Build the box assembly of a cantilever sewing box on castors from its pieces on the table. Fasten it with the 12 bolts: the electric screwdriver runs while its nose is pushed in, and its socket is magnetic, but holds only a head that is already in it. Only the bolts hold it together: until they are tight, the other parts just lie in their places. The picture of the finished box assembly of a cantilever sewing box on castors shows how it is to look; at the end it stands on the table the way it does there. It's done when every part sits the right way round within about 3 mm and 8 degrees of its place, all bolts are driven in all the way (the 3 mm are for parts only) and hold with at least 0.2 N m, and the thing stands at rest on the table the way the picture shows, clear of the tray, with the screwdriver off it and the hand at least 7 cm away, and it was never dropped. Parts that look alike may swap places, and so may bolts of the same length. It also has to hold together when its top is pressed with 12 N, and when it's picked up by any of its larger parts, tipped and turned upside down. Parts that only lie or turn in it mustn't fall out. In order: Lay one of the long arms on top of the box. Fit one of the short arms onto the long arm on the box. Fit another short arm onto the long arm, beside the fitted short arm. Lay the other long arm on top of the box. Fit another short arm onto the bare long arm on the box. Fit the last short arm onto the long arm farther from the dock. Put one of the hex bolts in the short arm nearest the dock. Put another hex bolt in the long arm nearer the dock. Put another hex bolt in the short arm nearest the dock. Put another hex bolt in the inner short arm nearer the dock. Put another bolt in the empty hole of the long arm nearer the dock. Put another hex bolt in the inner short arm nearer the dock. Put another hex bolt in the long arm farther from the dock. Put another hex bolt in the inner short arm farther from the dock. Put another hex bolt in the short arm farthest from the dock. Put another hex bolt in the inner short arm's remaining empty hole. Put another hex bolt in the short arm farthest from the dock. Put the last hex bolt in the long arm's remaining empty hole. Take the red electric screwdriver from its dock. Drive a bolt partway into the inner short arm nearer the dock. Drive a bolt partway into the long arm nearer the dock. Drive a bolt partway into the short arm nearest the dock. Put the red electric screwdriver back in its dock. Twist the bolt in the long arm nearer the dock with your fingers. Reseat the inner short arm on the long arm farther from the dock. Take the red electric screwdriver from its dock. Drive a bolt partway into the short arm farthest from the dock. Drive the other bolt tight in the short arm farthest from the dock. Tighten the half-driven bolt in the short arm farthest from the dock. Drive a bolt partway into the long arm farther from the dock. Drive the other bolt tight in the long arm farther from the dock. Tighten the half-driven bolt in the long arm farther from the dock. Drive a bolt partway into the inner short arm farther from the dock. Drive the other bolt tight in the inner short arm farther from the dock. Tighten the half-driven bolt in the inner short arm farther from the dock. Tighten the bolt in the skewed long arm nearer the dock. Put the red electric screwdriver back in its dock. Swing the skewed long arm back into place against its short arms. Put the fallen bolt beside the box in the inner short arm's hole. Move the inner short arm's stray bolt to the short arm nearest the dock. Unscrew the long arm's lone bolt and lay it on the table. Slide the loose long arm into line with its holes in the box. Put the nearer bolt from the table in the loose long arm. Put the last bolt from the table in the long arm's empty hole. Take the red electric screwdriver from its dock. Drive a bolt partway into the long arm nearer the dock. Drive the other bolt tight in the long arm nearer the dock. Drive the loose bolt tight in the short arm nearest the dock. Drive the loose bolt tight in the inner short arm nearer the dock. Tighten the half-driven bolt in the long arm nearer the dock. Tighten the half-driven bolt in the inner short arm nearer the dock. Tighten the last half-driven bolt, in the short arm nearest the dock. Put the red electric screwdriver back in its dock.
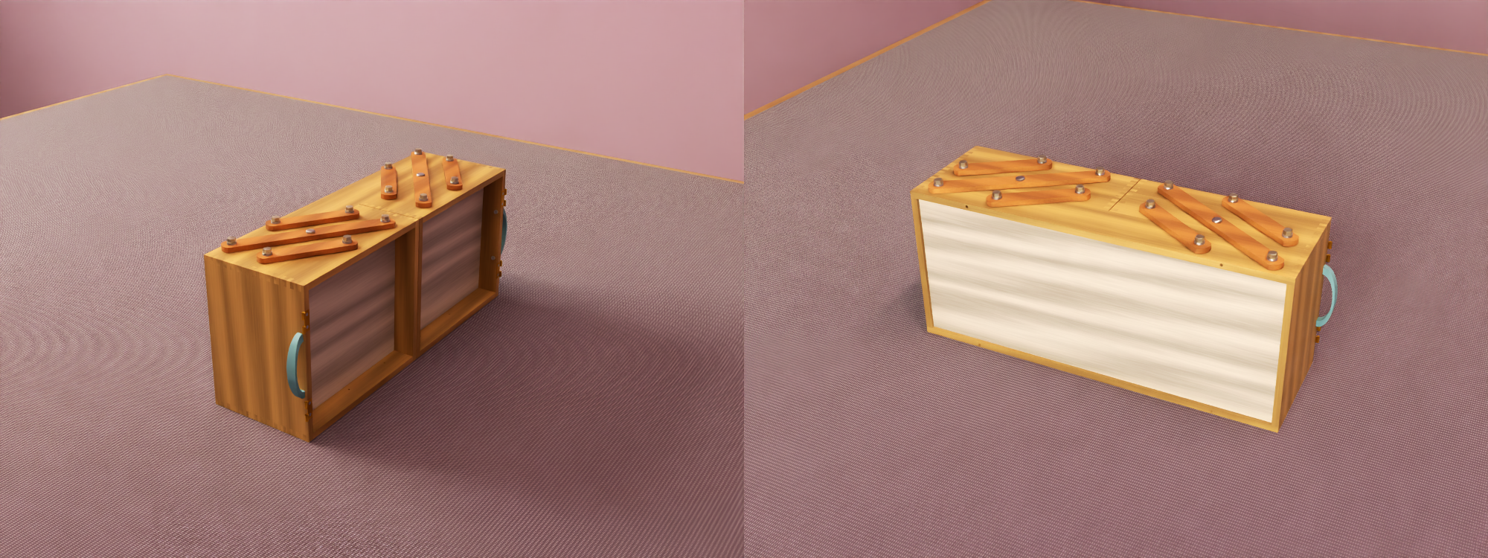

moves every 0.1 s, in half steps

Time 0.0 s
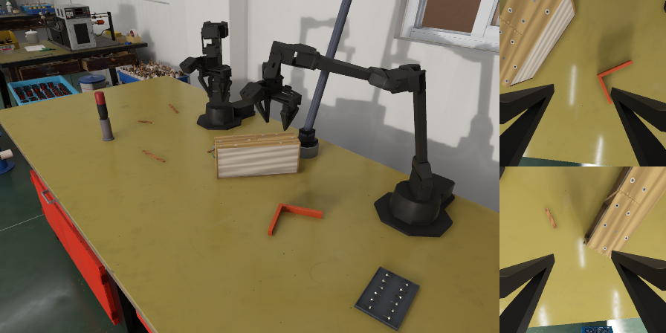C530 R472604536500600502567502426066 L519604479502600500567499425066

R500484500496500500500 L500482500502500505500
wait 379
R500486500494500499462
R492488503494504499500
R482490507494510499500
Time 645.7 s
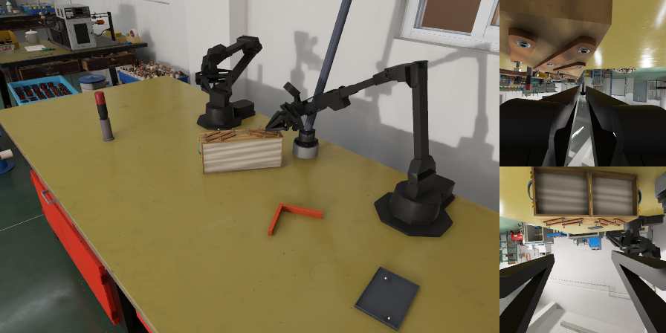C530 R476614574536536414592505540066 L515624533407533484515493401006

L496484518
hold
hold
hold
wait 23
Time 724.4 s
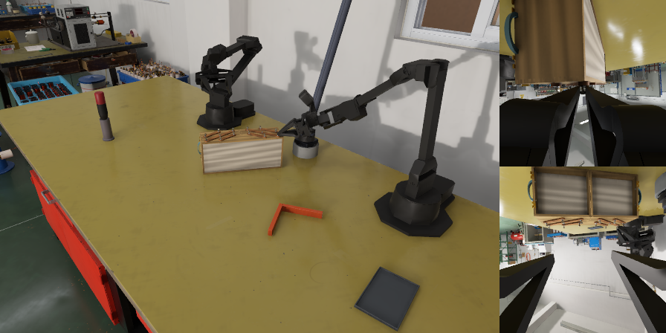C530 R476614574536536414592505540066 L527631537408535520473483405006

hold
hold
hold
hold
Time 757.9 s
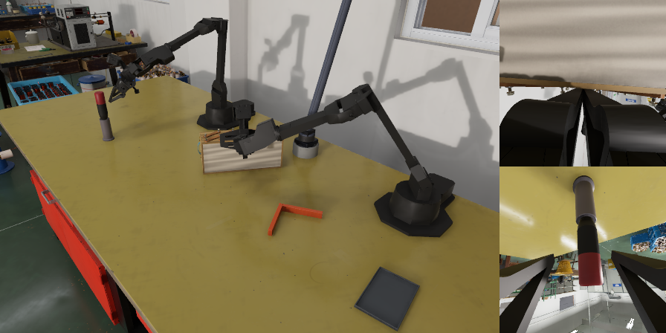C530 R362623589426566491517506402066 L497639530496540592400497497000

hold
hold
hold
hold
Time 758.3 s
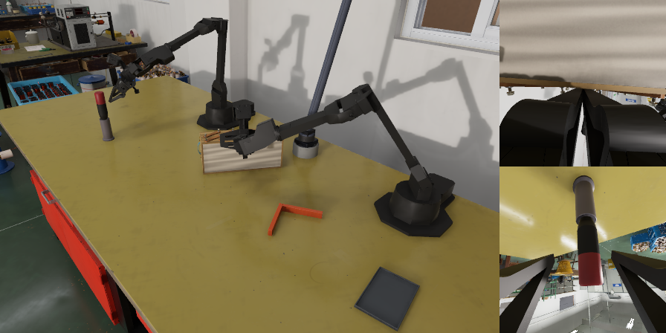C530 R362623589426566491517506402066 L497639530496540592400497497000

hold
hold
hold
hold
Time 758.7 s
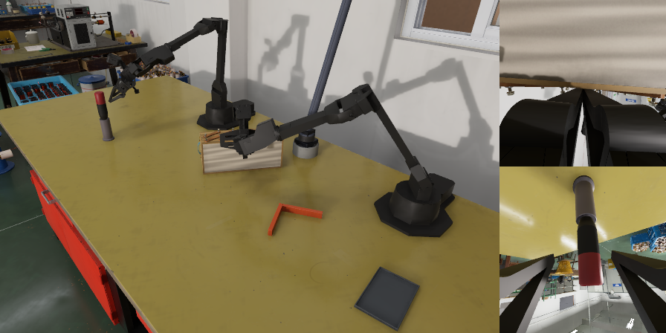C530 R362623589425566491517506402066 L497639530496540592400497497000

hold
R489482500
R484486497
R476490494
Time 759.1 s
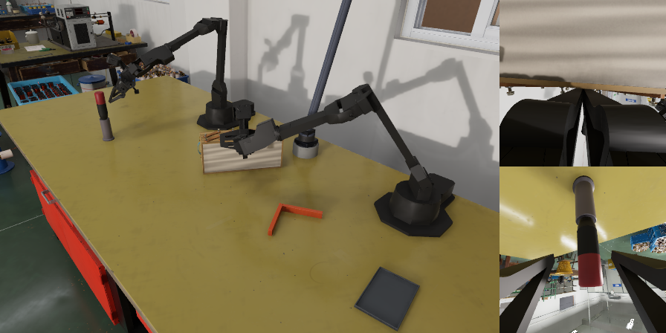C530 R361624589426566491517506402066 L497639530496540592400497497000

R465500489497500507500
R456508485
R449516482498498505500
R445518482
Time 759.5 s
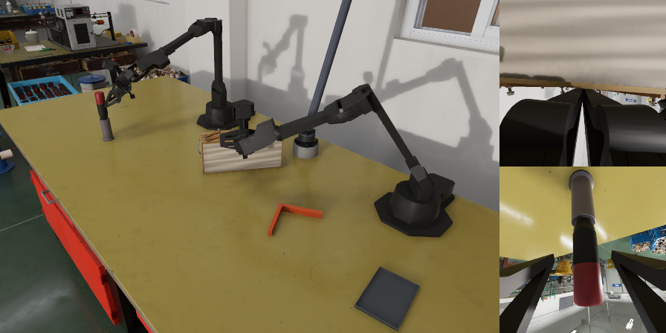C530 R357628587425566490518506402066 L497639530496540592400497497000

R447514485
R455508489496498505500
R466498493
R473490497
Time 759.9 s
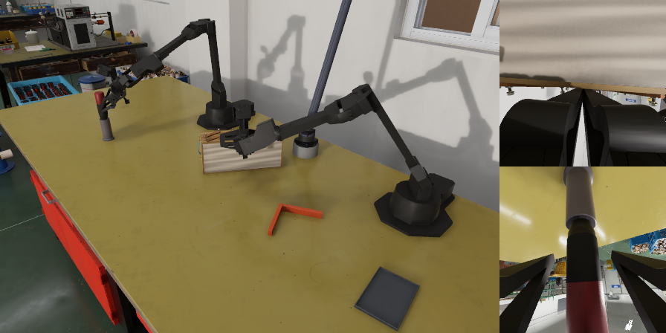C530 R352633585426566489519505402066 L497639530496540592400497497000

hold
hold
hold
R487478499498502505460
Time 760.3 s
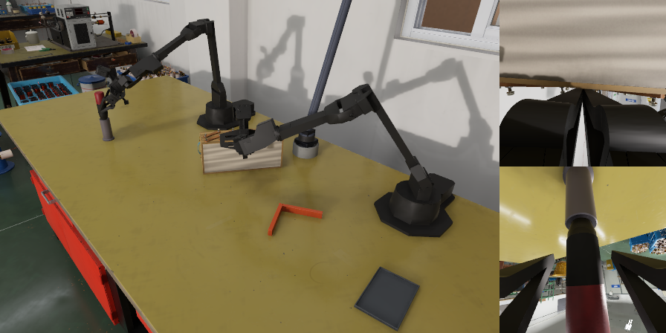C530 R351633585426566489519505402066 L497639530496540592400497497000

R489478500498502505460
R489478500498502505460
R490478498498500505460
R490478498498500505460
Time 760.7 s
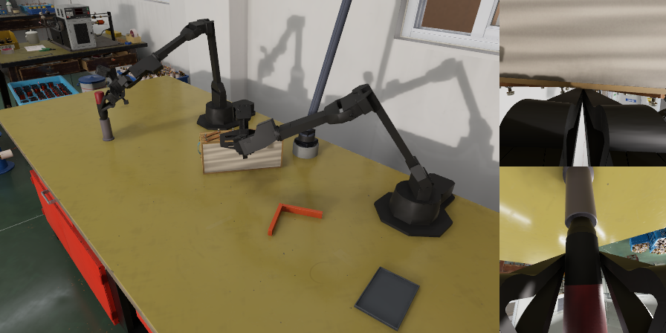C530 R351633585426566489519506402036 L497639530496540592400497497000

R489480500498500505490
R489480500498500505490
R489480500498500505490
hold
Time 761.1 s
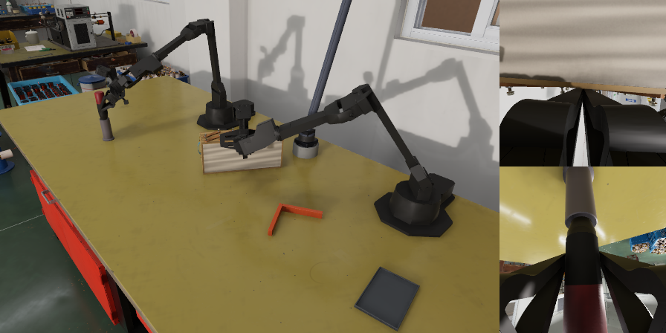C530 R351633585426566489519506402036 L497639530496540592400497497000

hold
hold
hold
hold
